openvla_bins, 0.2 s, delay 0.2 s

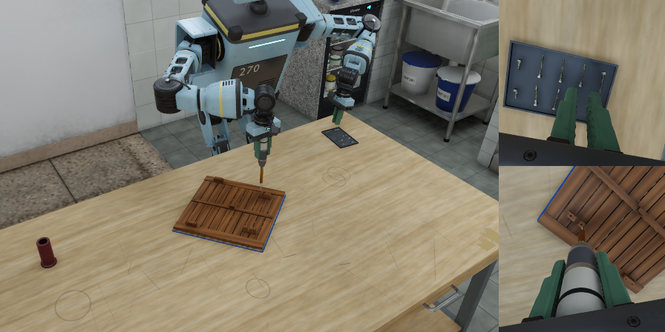R 45 -46 1707, -2 83 56, -82 31 -48, 31. L 380 -197 2177, -16 87 47, -45 -49 74, 12. Base. Camera 1143, 3 -82 -57

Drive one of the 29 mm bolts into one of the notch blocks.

128 128 128 128 128 128 3 130 137 140 131 132 126 27 128 128 128
